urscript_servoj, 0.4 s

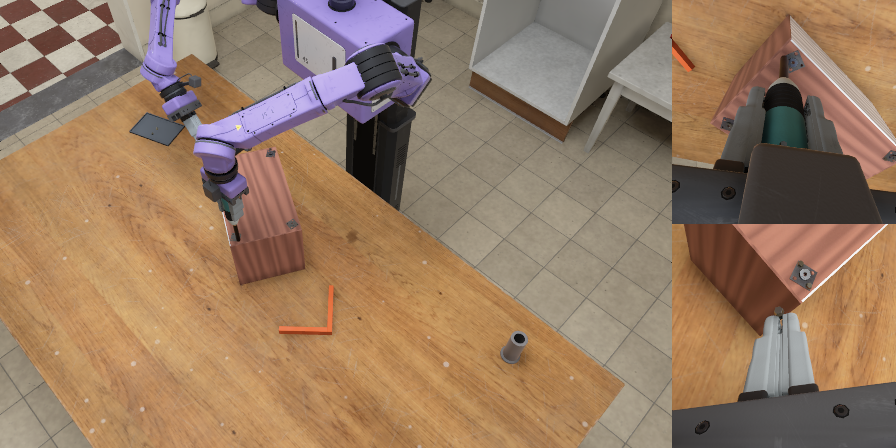R joints 104 64 65 116 -36 -52 95, 448 -115 976, 0 72 -69, 79 42 44, 2. L joints 139 20 31 84 -14 -81 59, 563 193 1065, 1 1 -100, 12 -99 0, 31. Torso joints 766. Base. Camera 929 951 2122, -39 -44 -81, -74 67 0
servoj([1.8082, 1.1209, 1.1268, 2.0241, -0.6333, -0.9113, 1.6582]) # right
rq_move(251) # right
servoj([2.4192, 0.3441, 0.5376, 1.4674, -0.2419, -1.4160, 1.0282]) # left
rq_move(171) # left
set_torso([0.766])
set_base([0.000, 0.000, 0.0000])

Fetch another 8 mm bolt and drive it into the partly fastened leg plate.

servoj([1.8866, 0.9683, 1.0385, 2.0528, -0.5839, -0.5735, 2.2394]) # right
rq_move(255) # right
servoj([2.4095, 0.3458, 0.5376, 1.4651, -0.2417, -1.4112, 1.0240]) # left
rq_move(255) # left
set_torso([0.765])
set_base([0.000, 0.000, -0.0001])
